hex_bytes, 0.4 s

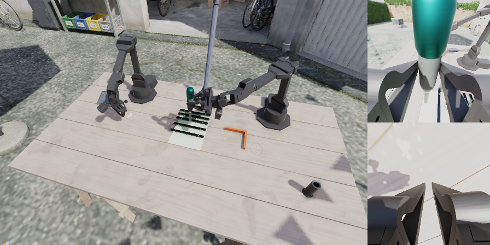R -412 840 852, 0 100 0, 66 0 -75, 10. L 10 594 682, -95 26 16, 17 0 99, 29. Camera 1683, -2 73 68, 100 3 0

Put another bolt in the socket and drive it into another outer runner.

6AC3BD843803802477D8D800800800800800800B66
